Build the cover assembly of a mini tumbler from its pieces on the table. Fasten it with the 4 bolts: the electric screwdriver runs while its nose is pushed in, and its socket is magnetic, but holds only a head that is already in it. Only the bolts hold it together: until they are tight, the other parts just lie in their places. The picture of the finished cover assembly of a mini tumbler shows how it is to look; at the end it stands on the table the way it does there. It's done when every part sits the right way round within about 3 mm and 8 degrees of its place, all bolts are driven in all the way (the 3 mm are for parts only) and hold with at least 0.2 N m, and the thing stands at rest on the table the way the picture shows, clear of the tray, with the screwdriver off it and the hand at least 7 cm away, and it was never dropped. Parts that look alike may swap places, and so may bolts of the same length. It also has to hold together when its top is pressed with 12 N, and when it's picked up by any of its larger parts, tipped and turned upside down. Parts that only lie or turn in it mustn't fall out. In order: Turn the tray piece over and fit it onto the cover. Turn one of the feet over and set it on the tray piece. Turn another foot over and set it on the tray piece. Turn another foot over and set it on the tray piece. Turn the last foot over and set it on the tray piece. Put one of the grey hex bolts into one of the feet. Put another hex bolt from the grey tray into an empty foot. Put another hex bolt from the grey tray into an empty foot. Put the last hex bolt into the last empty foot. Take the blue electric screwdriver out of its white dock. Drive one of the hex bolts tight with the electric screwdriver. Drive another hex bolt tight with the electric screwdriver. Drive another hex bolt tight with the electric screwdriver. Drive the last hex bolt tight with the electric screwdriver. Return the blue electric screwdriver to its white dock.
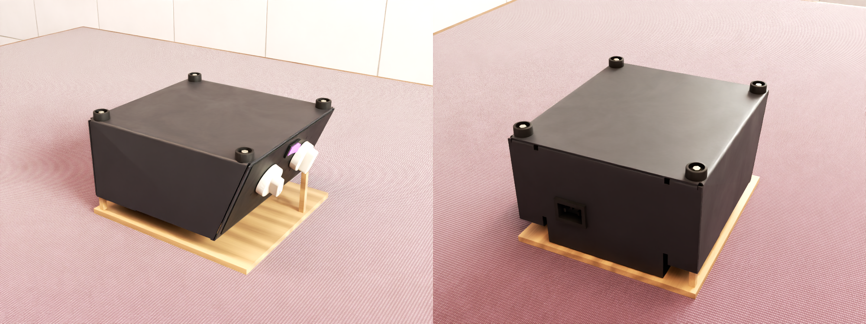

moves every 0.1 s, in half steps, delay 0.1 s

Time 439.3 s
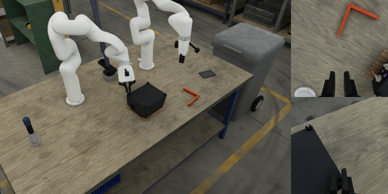C541 R473759563517567427402504480006e381654588 L562733615501600498465499406014e498654700

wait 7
R501502502
R501504502
R501504502
R499504502
hold
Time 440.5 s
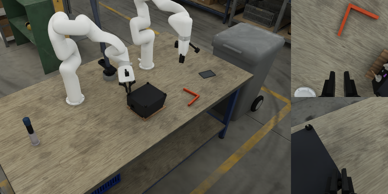C541 R473760564517566427402504480006e382654588 L562733615501600498465499406014e498654700

R498504501
hold
R498502499
R499502498
hold
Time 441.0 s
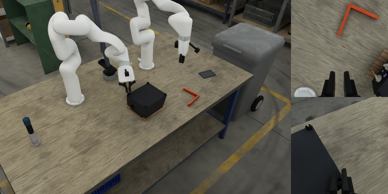C541 R473760564517566427402504480006e381654588 L562733615501600498465499406014e498654700

R501502498
R502502499
hold
R502502501
hold
